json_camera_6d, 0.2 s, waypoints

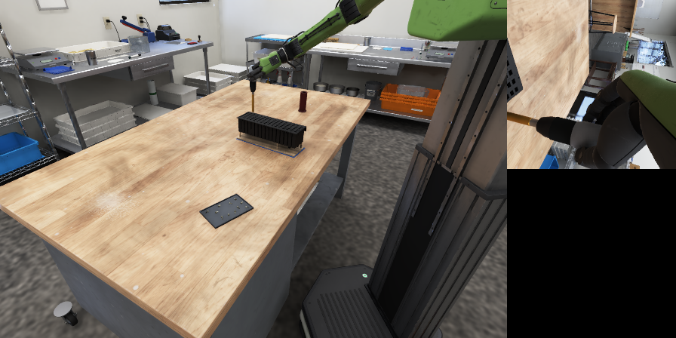R -1 -410 1246, -72 21 66, -52 47 -72, 27, tips 15 24 124, 23 66 125, 5 65 125, -10 43 56. Base. Camera 606, 0 -84 -54
{"arm": {"position": [-0.001, -0.410, 1.246], "rotation": [0.460, 0.858, 0.226, -0.519, 0.467, -0.716], "gripper": 0.027, "thumb": [0.015, 0.024, 0.124], "index": [0.023, 0.066, 0.125], "middle": [0.005, 0.065, 0.125], "ring": [-0.010, 0.043, 0.056]}, "base": [0.000, 0.000, 0.000]}

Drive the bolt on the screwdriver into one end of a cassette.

{"arm": {"position": [-0.001, -0.410, 1.248], "rotation": [0.460, 0.859, 0.223, -0.519, 0.464, -0.718], "gripper": 0.012, "thumb": [0.019, 0.060, 0.110], "index": [0.021, 0.045, 0.118], "middle": [0.006, 0.050, 0.119], "ring": [-0.010, 0.043, 0.056]}, "base": [0.000, 0.000, 0.000]}
